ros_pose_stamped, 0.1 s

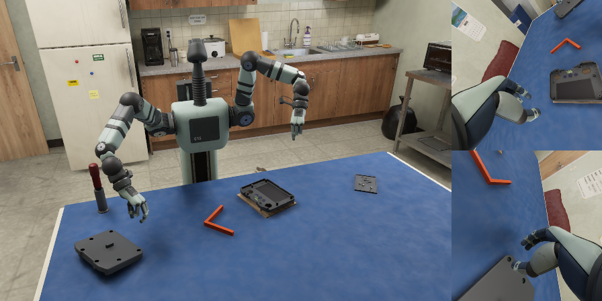R 576 -347 888, 15 -13 -98, 66 75 0, 34, tips 13 16 104, 20 63 106, 5 63 105, -8 34 55. L 411 331 1038, -1 0 -100, -87 49 1, 13, tips 13 -21 104, 13 -58 105, 6 -37 62, -8 -34 55. Base. Camera 1583 -272 1615, -87 22 -44, 26 96 -3
right_pose: {position: {x: 0.5763, y: -0.3467, z: 0.8883}, orientation: {x: 0.351, y: 0.931, z: -0.033, w: 0.092}}
right_gripper: {position: 0.0339}
right_thumb: {thumb_x: 0.0128, thumb_y: 0.0163, thumb_z: 0.1040}
right_index: {index_x: 0.0199, index_y: 0.0628, index_z: 0.1055}
right_middle: {middle_x: 0.0053, middle_y: 0.0628, middle_z: 0.1054}
right_ring: {ring_x: -0.0083, ring_y: 0.0340, ring_z: 0.0550}
left_pose: {position: {x: 0.4112, y: 0.3308, z: 1.0382}, orientation: {x: 0.504, y: -0.864, z: -0.003, w: 0.005}}
left_gripper: {position: 0.0134}
left_thumb: {thumb_x: 0.0125, thumb_y: -0.0210, thumb_z: 0.1045}
left_index: {index_x: 0.0127, index_y: -0.0576, index_z: 0.1053}
left_middle: {middle_x: 0.0056, middle_y: -0.0365, middle_z: 0.0619}
left_ring: {ring_x: -0.0082, ring_y: -0.0336, ring_z: 0.0551}
base: {forward: 0.0000, left: 0.0000, turn_left: 0.000}

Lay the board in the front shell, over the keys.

right_pose: {position: {x: 0.5830, y: -0.3938, z: 0.8836}, orientation: {x: 0.415, y: 0.903, z: -0.042, w: 0.098}}
right_gripper: {position: 0.0342}
right_thumb: {thumb_x: 0.0130, thumb_y: 0.0158, thumb_z: 0.1040}
right_index: {index_x: 0.0198, index_y: 0.0629, index_z: 0.1048}
right_middle: {middle_x: 0.0053, middle_y: 0.0632, middle_z: 0.1059}
right_ring: {ring_x: -0.0083, ring_y: 0.0341, ring_z: 0.0552}
left_pose: {position: {x: 0.4113, y: 0.3309, z: 1.0382}, orientation: {x: 0.504, y: -0.864, z: -0.003, w: 0.005}}
left_gripper: {position: 0.0136}
left_thumb: {thumb_x: 0.0127, thumb_y: -0.0214, thumb_z: 0.1048}
left_index: {index_x: 0.0122, index_y: -0.0578, index_z: 0.1057}
left_middle: {middle_x: 0.0056, middle_y: -0.0365, middle_z: 0.0620}
left_ring: {ring_x: -0.0082, ring_y: -0.0336, ring_z: 0.0552}
